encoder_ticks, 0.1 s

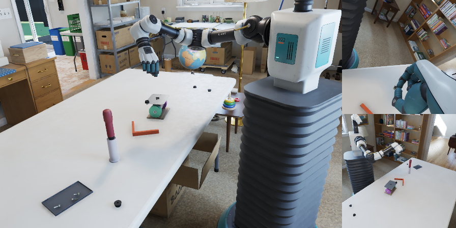R joints 23 74 95 112 -97 -62, 390 -445 296, 1 2 -100, 23 97 2, 0, tips 19 38 106, 19 52 108, 6 45 63, -10 43 56, -22 42 51. Torso joints 357. Base. Camera 1032 588 682, -52 -74 -43, -81 59 -4
2312,2890,3134,3325,944,1348,0,19,38,106,19,52,108,6,45,63,-10,43,56,-22,42,51,357,0,0,2048

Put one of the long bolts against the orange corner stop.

2317,2883,3133,3320,938,1351,0,19,43,104,20,47,105,6,45,63,-10,43,56,-21,42,51,357,-16,-6,2048
